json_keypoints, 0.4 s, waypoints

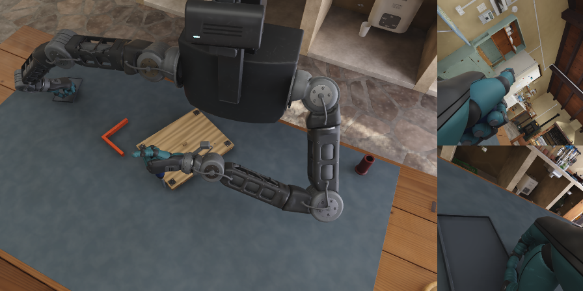R -65 -782 11, -8 7 -99, -78 62 11, 0, tips 18 38 107, 20 51 108, 6 44 67, -10 41 60. L 278 -221 348, -48 -88 9, -88 47 -8, 0, tips 55 -100 78, 22 -33 64, 5 -30 62, -11 -29 61. Base. Camera 739 145 1172, -52 -15 -84, -27 96 0
{"right": {"points": [-55.3, -790.7, 130.0, -57.0, -788.6, 9.7, -72.5, -776.1, 11.8], "thumb": [17.8, 38.4, 106.5], "index": [19.5, 51.0, 108.4], "middle": [6.3, 43.6, 67.2], "ring": [-10.0, 41.3, 60.1]}, "left": {"points": [335.2, -116.1, 337.2, 269.4, -216.4, 347.1, 287.0, -225.8, 348.7], "thumb": [54.6, -99.5, 78.1], "index": [22.4, -32.8, 63.5], "middle": [5.1, -30.0, 61.8], "ring": [-10.9, -28.5, 61.0]}, "base": [0.0, 0.0, 0.000]}

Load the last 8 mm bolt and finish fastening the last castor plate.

{"right": {"points": [-54.6, -790.1, 143.5, -56.4, -787.9, 23.1, -71.9, -775.5, 25.3], "thumb": [17.7, 40.5, 105.6], "index": [19.6, 48.6, 106.9], "middle": [6.2, 43.6, 67.1], "ring": [-9.9, 41.3, 60.1]}, "left": {"points": [335.3, -115.9, 337.2, 269.8, -216.6, 347.2, 287.5, -225.9, 348.8], "thumb": [54.5, -99.5, 78.1], "index": [22.1, -34.9, 62.2], "middle": [5.6, -34.7, 57.6], "ring": [-11.3, -30.9, 57.5]}, "base": [-0.7, 0.2, 0.000]}
